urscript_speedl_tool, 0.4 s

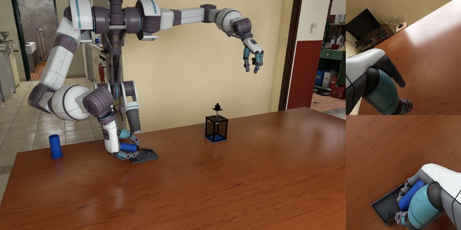R -157 472 947, 61 55 57, -35 83 -43, 17, tips 21 37 153, 34 76 154, 9 74 154. L 435 228 1421, 0 100 0, -55 0 84, 19, tips 21 -31 153, 23 -85 155, 8 -54 93. Base. Camera 522, 0 33 94, 100 0 0

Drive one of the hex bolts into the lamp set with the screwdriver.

speedl(in_tool([0.004, 0.004, -0.030, 0.01, 0.03, -0.11]), a=5) # right
rq_move(250) # right
set_thumb([0.000, 0.000, 0.000]) # right
set_index([0.000, 0.000, 0.000]) # right
set_middle([0.000, 0.000, 0.000]) # right
speedl(in_tool([0.000, 0.000, 0.000, 0.00, 0.00, 0.00]), a=5) # left
rq_move(216) # left
set_thumb([0.000, 0.000, 0.000]) # left
set_index([0.000, 0.000, 0.000]) # left
set_middle([0.000, 0.000, 0.000]) # left
set_base([0.000, 0.000, 0.000])
